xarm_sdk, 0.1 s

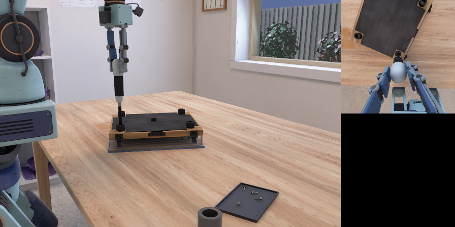R 349 145 276, 1 -1 -100, 30 -95 1, 36. Base. Camera -43 -867 375, 48 84 -24, 87 -50 -1
arm.set_servo_cartesian([349.0, 145.2, 275.8, 179.5, -0.3, 17.4])
arm.set_gripper_position(220)
base.move(0.0, 0.0, 0.0)

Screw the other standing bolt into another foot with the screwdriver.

arm.set_servo_cartesian([347.3, 146.2, 275.8, 179.5, -0.5, 17.5])
arm.set_gripper_position(161)
base.move(0.0, 0.2, 0.0)
